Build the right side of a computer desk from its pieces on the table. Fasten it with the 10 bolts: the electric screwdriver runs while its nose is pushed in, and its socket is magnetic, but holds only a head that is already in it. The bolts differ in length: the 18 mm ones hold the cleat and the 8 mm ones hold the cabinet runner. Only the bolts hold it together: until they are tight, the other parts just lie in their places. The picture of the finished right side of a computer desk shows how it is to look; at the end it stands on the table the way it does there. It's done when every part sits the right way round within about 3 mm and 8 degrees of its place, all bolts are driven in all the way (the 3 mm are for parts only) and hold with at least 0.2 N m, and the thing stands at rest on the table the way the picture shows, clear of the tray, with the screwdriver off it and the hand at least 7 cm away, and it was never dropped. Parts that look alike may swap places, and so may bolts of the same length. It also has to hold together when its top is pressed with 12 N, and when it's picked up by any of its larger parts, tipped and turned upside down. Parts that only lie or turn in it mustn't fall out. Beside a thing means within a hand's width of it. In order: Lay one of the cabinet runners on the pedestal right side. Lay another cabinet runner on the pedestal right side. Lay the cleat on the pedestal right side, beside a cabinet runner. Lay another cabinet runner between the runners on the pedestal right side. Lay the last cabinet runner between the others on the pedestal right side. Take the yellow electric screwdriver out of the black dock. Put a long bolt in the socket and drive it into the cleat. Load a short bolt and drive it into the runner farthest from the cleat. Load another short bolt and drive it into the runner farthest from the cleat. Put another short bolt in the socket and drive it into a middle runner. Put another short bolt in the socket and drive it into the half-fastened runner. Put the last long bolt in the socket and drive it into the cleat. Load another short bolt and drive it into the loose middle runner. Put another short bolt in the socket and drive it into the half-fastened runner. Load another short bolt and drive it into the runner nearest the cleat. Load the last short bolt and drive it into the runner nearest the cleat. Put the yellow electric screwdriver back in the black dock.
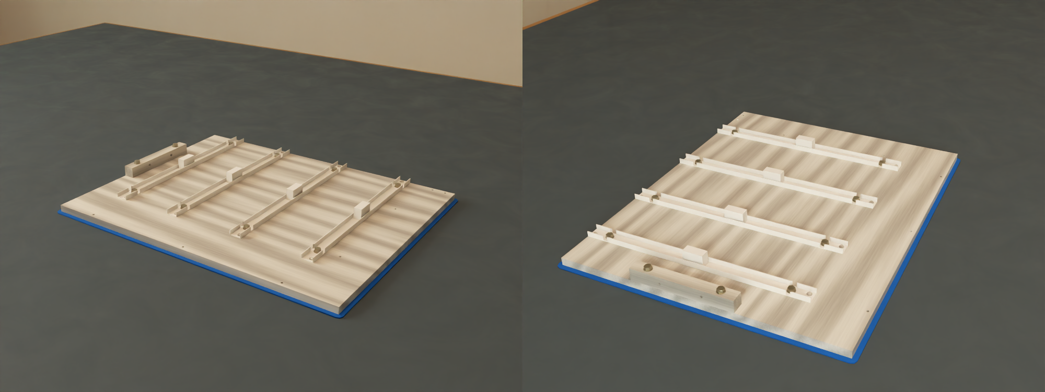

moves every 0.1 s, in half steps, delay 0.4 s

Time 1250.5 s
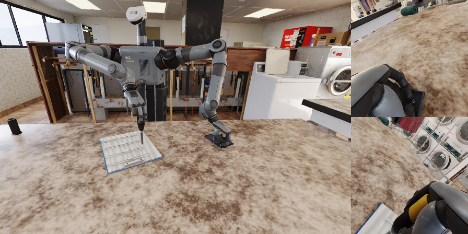C522 R459575432505600498551495414027t517527623i526570624m506570624r486542556e366502487 L565618445490596475407500536002t517466608i525441609m506456575r487460566e562495507

Ri500483495m499484493
Ri500483495m499484494
Ri500483495m499484494 L500500500
Ri500483495m499484494 L501502498
Ri500483495m499484494 L499502497
Ri500483495m499484494
Ri500483495m499484494 L501504498t500501502
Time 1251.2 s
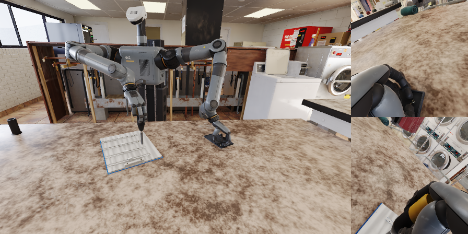C522 R459575432505600498551495414027t517527623i526570624m506570624r486542556e366502487 L565618445490596475407500536002t517467608i525441609m506456575r487460566e562495507

Ri500483495m499484493 Lt501501502
Ri500483495m499484493
Ri500483495m499484494
Ri500483495m499484494
Ri500483495m499484494
Ri500483495m499484494 Lt500500501i500501500
